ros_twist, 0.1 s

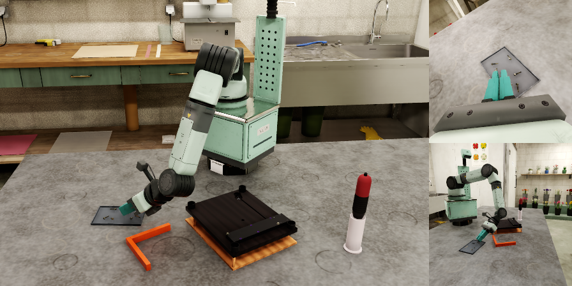R 504 -11 46, 17 -79 -59, -98 -18 -4, 6. Camera 1141 840 712, -71 -58 -40, -63 78 0

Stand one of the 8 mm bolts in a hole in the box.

twist: {linear: {x: -0.091, y: 0.196, z: 0.050}, angular: {x: 0.62, y: -0.54, z: 0.01}}
gripper: {position: 0.000}
